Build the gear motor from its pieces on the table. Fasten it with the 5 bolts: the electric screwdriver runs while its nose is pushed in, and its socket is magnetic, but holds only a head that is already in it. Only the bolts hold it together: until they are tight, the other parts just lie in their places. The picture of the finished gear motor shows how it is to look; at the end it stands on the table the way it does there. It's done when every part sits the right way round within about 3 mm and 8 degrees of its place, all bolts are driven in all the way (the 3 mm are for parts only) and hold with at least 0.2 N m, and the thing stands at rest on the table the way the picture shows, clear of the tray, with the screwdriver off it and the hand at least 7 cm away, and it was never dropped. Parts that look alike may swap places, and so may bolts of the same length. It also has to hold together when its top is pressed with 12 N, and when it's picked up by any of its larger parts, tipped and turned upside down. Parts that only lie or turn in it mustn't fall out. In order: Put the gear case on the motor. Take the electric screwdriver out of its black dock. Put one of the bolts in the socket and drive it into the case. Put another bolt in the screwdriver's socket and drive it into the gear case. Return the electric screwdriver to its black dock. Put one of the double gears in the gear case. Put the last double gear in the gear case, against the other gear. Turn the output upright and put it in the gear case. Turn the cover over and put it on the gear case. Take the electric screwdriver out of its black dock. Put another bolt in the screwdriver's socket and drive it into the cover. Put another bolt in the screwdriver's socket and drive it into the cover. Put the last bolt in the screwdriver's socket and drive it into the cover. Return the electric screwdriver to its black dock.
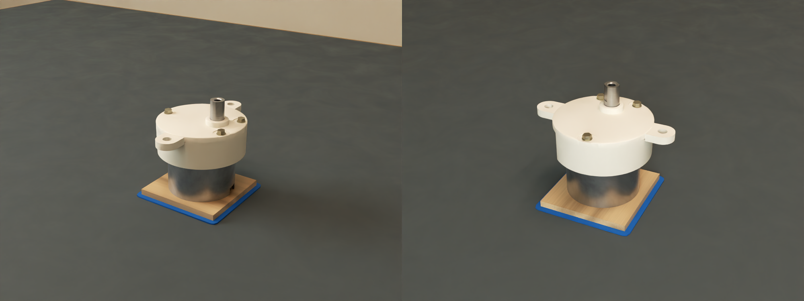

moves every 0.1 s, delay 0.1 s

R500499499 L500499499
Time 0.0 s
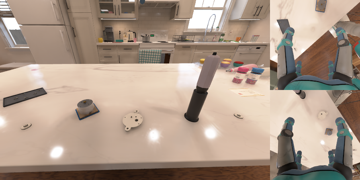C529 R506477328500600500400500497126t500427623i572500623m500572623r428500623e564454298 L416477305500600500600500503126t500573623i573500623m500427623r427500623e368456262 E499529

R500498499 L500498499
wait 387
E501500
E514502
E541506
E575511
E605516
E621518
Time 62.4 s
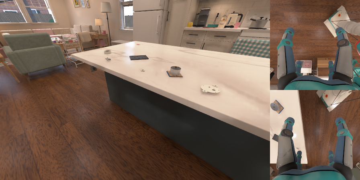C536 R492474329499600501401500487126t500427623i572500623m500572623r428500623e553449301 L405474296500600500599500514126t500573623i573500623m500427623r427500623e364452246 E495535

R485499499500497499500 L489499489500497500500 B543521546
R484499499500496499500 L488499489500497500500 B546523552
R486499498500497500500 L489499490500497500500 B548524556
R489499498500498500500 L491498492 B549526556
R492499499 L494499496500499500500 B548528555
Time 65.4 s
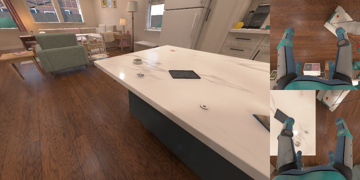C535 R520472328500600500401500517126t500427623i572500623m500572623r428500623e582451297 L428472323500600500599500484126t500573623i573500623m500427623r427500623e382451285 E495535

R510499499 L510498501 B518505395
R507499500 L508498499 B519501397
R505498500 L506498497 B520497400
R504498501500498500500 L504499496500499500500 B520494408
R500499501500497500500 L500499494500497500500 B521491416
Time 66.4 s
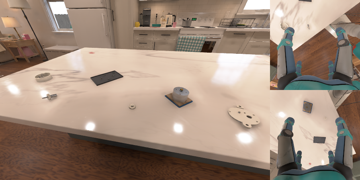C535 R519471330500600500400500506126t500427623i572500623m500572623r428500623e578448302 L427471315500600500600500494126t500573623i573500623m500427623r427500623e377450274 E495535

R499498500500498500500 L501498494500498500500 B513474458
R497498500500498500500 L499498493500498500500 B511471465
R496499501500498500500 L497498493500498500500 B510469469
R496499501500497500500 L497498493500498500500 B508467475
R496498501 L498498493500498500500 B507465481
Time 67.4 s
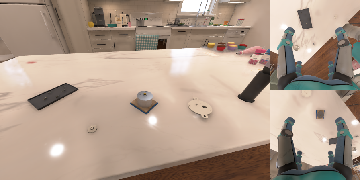C536 R508476326500600500400500493126t500427623i572500623m500572623r428500623e568453299 L420476299500600500600500508126t500573623i573500623m500427623r427500623e370454258 E495535

R499499499500499500500 L500499497500499500500
hold
R502498498 L501499499
L502499501500501500500
R502499500
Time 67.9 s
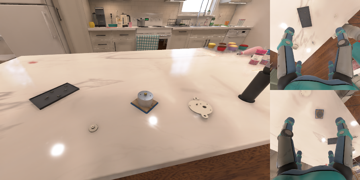C535 R508476326500600500400500492126t500427623i572500623m500572623r428500623e568453299 L420476299500600500600500509126t500573623i573500623m500427623r427500623e369455258 E495535

L500498499
R499498497 L499498496
R497498498 L498498496500499500500
R497499500
L499499499
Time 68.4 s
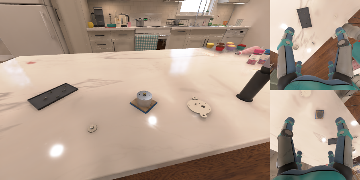C535 R508476327500600500400500492126t500427623i572500623m500572623r428500623e567453299 L420476298500600500600500509126t500573623i573500623m500427623r427500623e369455258 E495535

R501498499 L500499499 B500500500
hold
hold
R494500500500498500500 L496498497500499500500
R492500500
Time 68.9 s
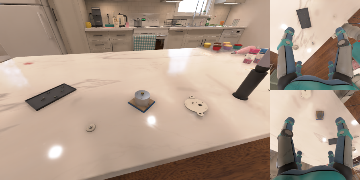C535 R508476327500600500400500491126t500427623i572500623m500572623r428500623e567453300 L419476298500600500600500509126t500573623i573500623m500427623r427500623e369455258 E495535

R499497497500500500500 L499498496
R505498498 L504498499
R505500500500501500500 L504499503500501500500
hold
R501498499
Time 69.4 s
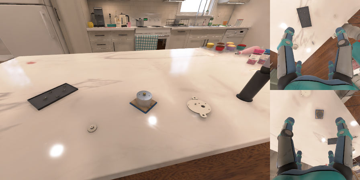C535 R507476327500600500400500491126t500427623i572500623m500572623r428500623e567453300 L419476298500600499600500509126t500573623i573500623m500427623r427500623e369455258 E495535

L501498498
hold
hold
hold
R501498498
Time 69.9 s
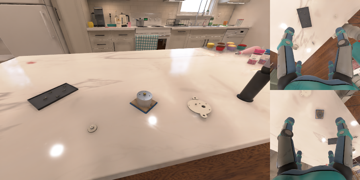C535 R508476327500600500400500491126t500427623i572500623m500572623r428500623e567453299 L420476299500600499600500509126t500573623i573500623m500427623r427500623e369455258 E495535

hold
hold
hold
hold
hold
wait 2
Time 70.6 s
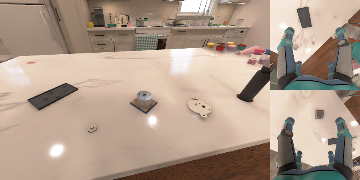C535 R508476327500600500400500491126t500427623i572500623m500572623r428500623e568453299 L420476298500600499600500509126t500573623i573500623m500427623r427500623e369455258 E495535

hold
hold
hold
hold
hold
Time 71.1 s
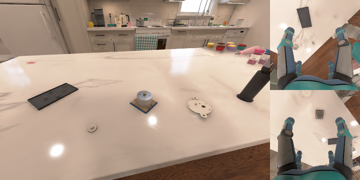C535 R508476327500600500400500491126t500427623i572500623m500572623r428500623e568453299 L420476298500600499600500509126t500573623i573500623m500427623r427500623e369455258 E495535

hold
hold
hold
hold
hold
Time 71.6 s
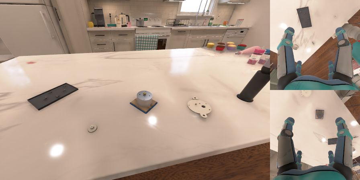C535 R508476327500600500400500491126t500427623i572500623m500572623r428500623e568453299 L420476298500600499600500509126t500573623i573500623m500427623r427500623e369455258 E495535

hold
hold
hold
R499498499
hold
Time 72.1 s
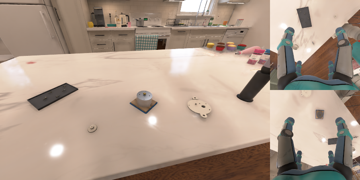C535 R508476327500600500400500491126t500427623i572500623m500572623r428500623e568453299 L420476298500600499600500509126t500573623i573500623m500427623r427500623e369455258 E495535

hold
hold
hold
hold
hold
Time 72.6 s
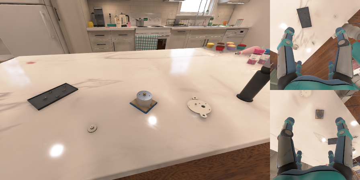C535 R508476327500600500400500491126t500427623i572500623m500572623r428500623e567453299 L420476298500600499600500509126t500573623i573500623m500427623r427500623e369455258 E495535

hold
hold
hold
hold
hold
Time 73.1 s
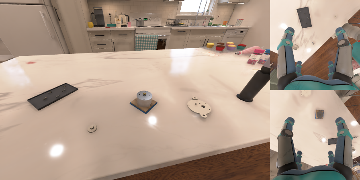C535 R508476327500600500400500491126t500427623i572500623m500572623r428500623e567453299 L420476298500600499600500509126t500573623i573500623m500427623r427500623e369455258 E495535

hold
hold
hold
hold
hold
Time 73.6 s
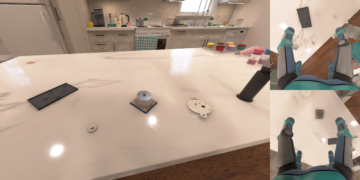C535 R508476327500600500400500491126t500427623i572500623m500572623r428500623e567453299 L420476298500600499600500509126t500573623i573500623m500427623r427500623e369455258 E495535

hold
hold
hold
hold
hold
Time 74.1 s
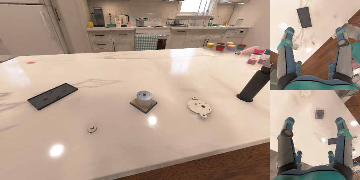C535 R508476327500600500400500491126t500427623i572500623m500572623r428500623e567453299 L420476298500600499600500509126t500573623i573500623m500427623r427500623e369455258 E495535

hold
hold
hold
hold
hold
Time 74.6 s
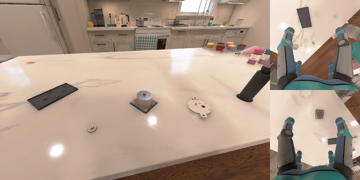C535 R508476327500600500400500491126t500427623i572500623m500572623r428500623e567453299 L420476298500600499600500509126t500573623i573500623m500427623r427500623e369455258 E495535

hold
hold
hold
hold
hold
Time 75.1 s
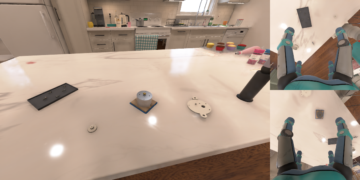C535 R508476327500600500400500491126t500427623i572500623m500572623r428500623e567453299 L420476298500600499600500509126t500573623i573500623m500427623r427500623e369455258 E495535

hold
hold
hold
hold
hold
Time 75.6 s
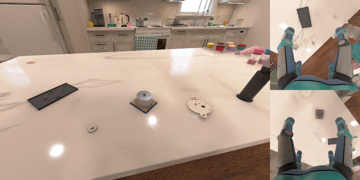C535 R508476327500600500400500491126t500427623i572500623m500572623r428500623e567453299 L420476298500600499600500509126t500573623i573500623m500427623r427500623e369455258 E495535

hold
hold
hold
hold
hold
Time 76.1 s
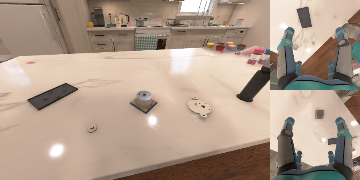C535 R508476327500600500400500491126t500427623i572500623m500572623r428500623e567453299 L420476298500600499600500509126t500573623i573500623m500427623r427500623e369455258 E495535

hold
hold
hold
hold
hold
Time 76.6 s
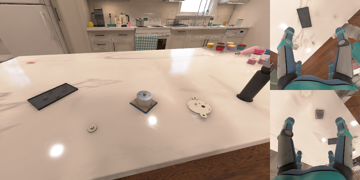C535 R508476327500600500400500491126t500427623i572500623m500572623r428500623e567453299 L420476298500600499600500509126t500573623i573500623m500427623r427500623e369455258 E495535

hold
hold
hold
hold
hold
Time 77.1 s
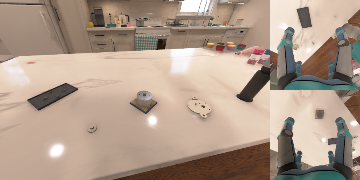C535 R508476327500600500400500491126t500427623i572500623m500572623r428500623e567453299 L420476298500600499600500509126t500573623i573500623m500427623r427500623e369455258 E495535

hold
hold
hold
hold
hold
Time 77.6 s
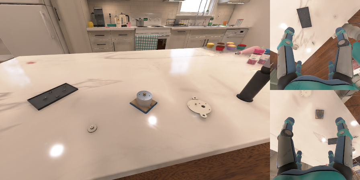C535 R508476327500600500400500491126t500427623i572500623m500572623r428500623e567453299 L420476298500600499600500509126t500573623i573500623m500427623r427500623e369455258 E495535

hold
hold
hold
hold
hold
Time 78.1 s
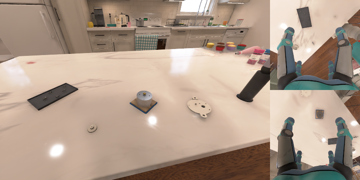C535 R508476327500600500400500491126t500427623i572500623m500572623r428500623e567453299 L420476298500600499600500509126t500573623i573500623m500427623r427500623e369455258 E495535

hold
hold
hold
hold
hold
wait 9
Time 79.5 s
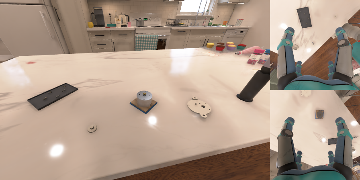C535 R508476327500600500400500491126t500427623i572500623m500572623r428500623e567453299 L420476298500600499600500509126t500573623i573500623m500427623r427500623e369455258 E495535

hold
hold
hold
hold
hold
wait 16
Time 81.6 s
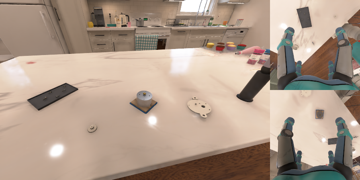C535 R508476327500600500400500491126t500427623i572500623m500572623r428500623e567453299 L420476298500600499600500509126t500573623i573500623m500427623r427500623e369455258 E495535

hold
hold
hold
hold
hold
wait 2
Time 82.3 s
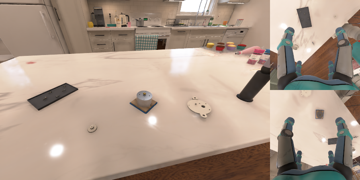C535 R508476327500600500400500491126t500427623i572500623m500572623r428500623e567453299 L420476298500600499600500509126t500573623i573500623m500427623r427500623e369455258 E495535

hold
hold
hold
hold
hold
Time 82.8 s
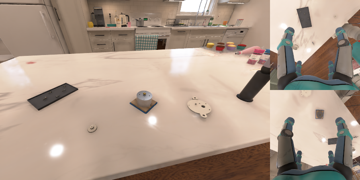C535 R508476327500600500400500491126t500427623i572500623m500572623r428500623e567453299 L420476298500600499600500509126t500573623i573500623m500427623r427500623e369455258 E495535

R500498498500501501500
R500499498500502502500
R500499498499504504500e508500500
R500499497499506506500 L500498499
R500499497499508508500e514500499
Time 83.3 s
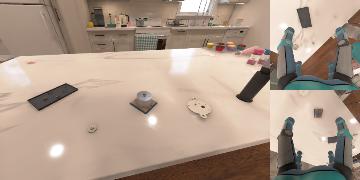C536 R508476326494600499400494497126t500427623i572500623m500572623r428500623e570454299 L420476298500600500600500509126t500573623i573500623m500427623r427500623e369454258 E495535

R499500497498510509500e517500498
R498499500499511510500
R497499503501512512500e519501498
R495500507503512513500
R494499515507512513500e517501498
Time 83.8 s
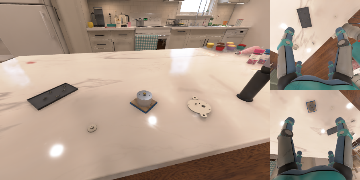C535 R506477327477597502404477516126t500427623i572500623m500572623r428500623e578454299 L420476298500600500600500509126t500573623i573500623m500427623r427500623e369454258 E495535

R491497523512512513500
R490494529517510514500e513502498
R490491534521508514500
R490486537524507514500
R489479536527505515500e511503498
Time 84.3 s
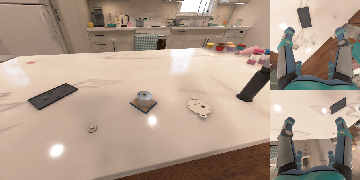C535 R500474345454580538419445519126t500427623i572500623m500572623r428500623e586456298 L420476299500600499600500509126t500573623i573500623m500427623r427500623e369455258 E495535

R489473532529502515500
R490468527530499515500e512504497
R489465519531495515500e512505497
R489460510533492514500e512505497
R488459499534488512500e512505497
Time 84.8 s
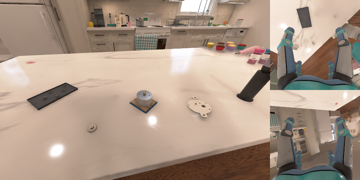C536 R493455359435533568438425478126t500427623i572500623m500572623r428500623e592458296 L420476299500600499600500509126t500573623i573500623m500427623r427500623e369454258 E495535

R487461488534485509500e511506497
R486467478534483506500e510507498
R486474469534481503500e509508498
R486480459535478500500e509507497
R487496452533477496500
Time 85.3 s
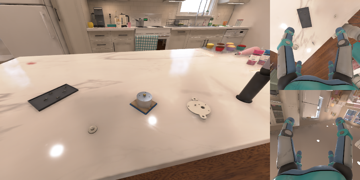C537 R489435355415490552460448424126t500427623i572500623m500572623r428500623e599455303 L422471306500600500600500509126t500573623i573500623m500427623r427500623e372449265 E495535

R489503448532476493500
R493515445531475490500e509506497
R497528443530475487500
R502541447527476484500e508507497
R507548452525476481500e507507497
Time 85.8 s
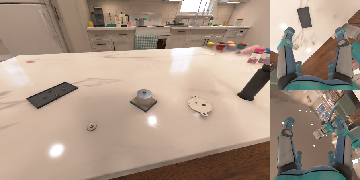C535 R484444322400491501498505400126t500427623i572500623m500572623r428500623e604459297 L422471302500600500600500508126t500573623i573500623m500427623r427500623e372450262 E495535

R513555458524477478500e507506497 Le499499500
R519558465523479476500e507505497
R525559472522481475500e507503497 Le498496499
R531563481520483474500e506505497
R535557488519485474500e506502497 Le498497499
